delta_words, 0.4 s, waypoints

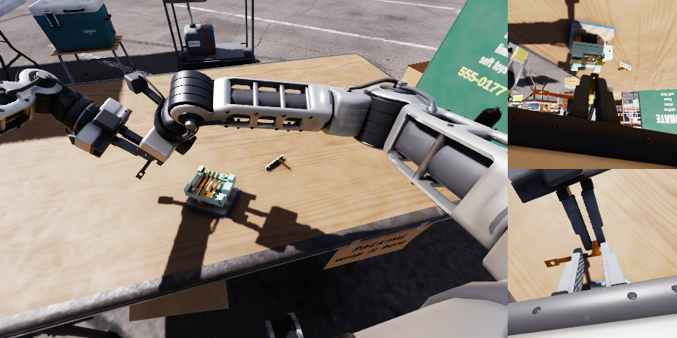R -209 322 335, -59 75 30, 32 -12 94, 23. L -236 346 351, 73 68 -7, 26 -18 95, 9. Base. Head -15 49. Camera 495, 0 75 66, 100 0 0

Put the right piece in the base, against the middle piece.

R away 1 tipaway 0 close 6 L near 1 tipaway 0 close 3 B500500500
